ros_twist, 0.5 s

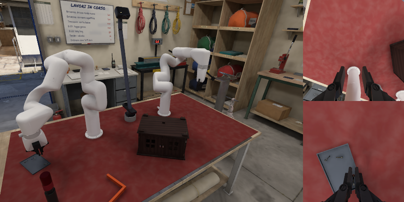R 160 -665 67, -23 2 -97, -11 99 5, 6. L 299 470 330, 0 0 -100, 50 -87 0, 40. Camera 1110 -556 762, -74 52 -42, 55 83 5

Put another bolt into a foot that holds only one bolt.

right_twist: {linear: {x: 0.096, y: 0.086, z: 0.115}, angular: {x: 0.59, y: 0.01, z: 1.09}}
right_gripper: {position: 0.000}
left_twist: {linear: {x: 0.000, y: 0.000, z: 0.000}, angular: {x: 0.00, y: 0.00, z: 0.00}}
left_gripper: {position: 0.040}
